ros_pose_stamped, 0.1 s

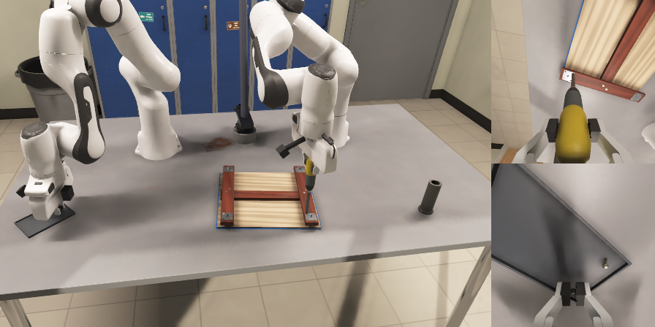R 413 -657 785, 1 0 -100, -99 17 -1, 6. L 554 101 979, -1 2 -100, -98 -18 0, 34. Camera 1417 -241 1576, -82 14 -55, 16 99 2
right_pose: {position: {x: 0.4127, y: -0.6566, z: 0.7849}, orientation: {x: -0.645, y: 0.764, z: -0.004, w: 0.002}}
right_gripper: {position: 0.0060}
left_pose: {position: {x: 0.5544, y: 0.1010, z: 0.9788}, orientation: {x: -0.767, y: 0.642, z: 0.011, w: 0.007}}
left_gripper: {position: 0.0340}

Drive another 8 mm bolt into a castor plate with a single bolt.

right_pose: {position: {x: 0.4102, y: -0.6662, z: 0.7849}, orientation: {x: -0.645, y: 0.764, z: -0.003, w: 0.002}}
right_gripper: {position: 0.0035}
left_pose: {position: {x: 0.5545, y: 0.1014, z: 0.9744}, orientation: {x: -0.767, y: 0.642, z: 0.011, w: 0.006}}
left_gripper: {position: 0.0003}
